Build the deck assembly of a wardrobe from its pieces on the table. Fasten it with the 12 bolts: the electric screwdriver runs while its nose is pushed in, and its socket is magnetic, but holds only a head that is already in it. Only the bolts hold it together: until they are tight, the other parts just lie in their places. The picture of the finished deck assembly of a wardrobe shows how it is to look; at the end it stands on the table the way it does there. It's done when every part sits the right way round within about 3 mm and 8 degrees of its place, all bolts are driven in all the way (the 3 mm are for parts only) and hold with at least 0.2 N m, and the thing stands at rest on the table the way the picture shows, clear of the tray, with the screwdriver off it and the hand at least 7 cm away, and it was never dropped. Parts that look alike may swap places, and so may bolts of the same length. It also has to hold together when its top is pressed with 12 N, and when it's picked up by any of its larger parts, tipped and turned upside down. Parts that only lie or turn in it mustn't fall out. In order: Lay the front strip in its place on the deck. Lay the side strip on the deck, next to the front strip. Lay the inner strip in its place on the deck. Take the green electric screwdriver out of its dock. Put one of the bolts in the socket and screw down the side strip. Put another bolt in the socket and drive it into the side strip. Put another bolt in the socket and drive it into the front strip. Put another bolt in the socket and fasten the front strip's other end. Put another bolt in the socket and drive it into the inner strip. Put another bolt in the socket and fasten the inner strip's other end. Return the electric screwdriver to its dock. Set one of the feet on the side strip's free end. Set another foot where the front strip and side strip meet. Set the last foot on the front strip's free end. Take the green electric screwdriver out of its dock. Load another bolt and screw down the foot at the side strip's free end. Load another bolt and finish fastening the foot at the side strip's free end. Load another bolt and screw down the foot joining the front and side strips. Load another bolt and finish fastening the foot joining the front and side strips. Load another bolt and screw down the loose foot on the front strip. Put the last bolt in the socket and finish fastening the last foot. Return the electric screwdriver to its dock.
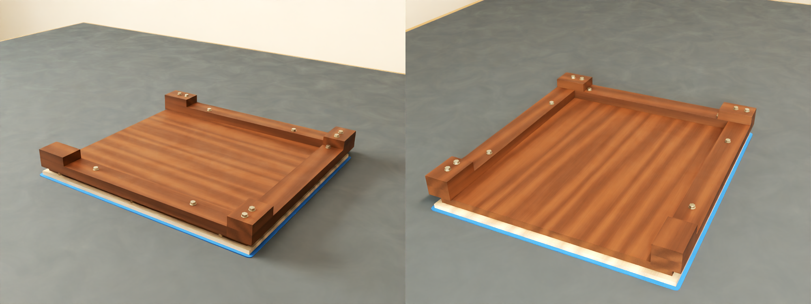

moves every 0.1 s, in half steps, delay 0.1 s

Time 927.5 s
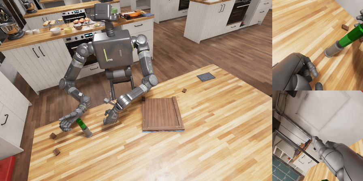C543 R392667353542497409409493459000t564595580i523581605m505584611r487578606l469568591e340672459 L431689384436559550520450584005t517468607i518439607m506457574r490459566l479461560e513664443

R484502587
R497500584
R501500569
R502498543
R502498519498500499500
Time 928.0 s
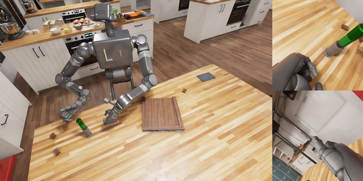C543 R388668371541497409409493459000t564595580i523581605m505584611r487578606l469568591e331668470 L431689384436559550520450584005t517468607i518439607m506457574r490459566l479461560e513664443

hold
hold
hold
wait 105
L502488501
L502474501
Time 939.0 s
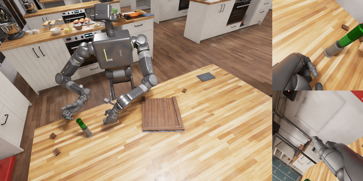C543 R388668373541496409409493459000t564595580i523581605m505584611r487578606l469568591e330668472 L431689384436559550520450584005t517468607i518439607m506457574r490459566l479461560e513664442

L500448500
L499424502
L501406503
L504402502
L504418502
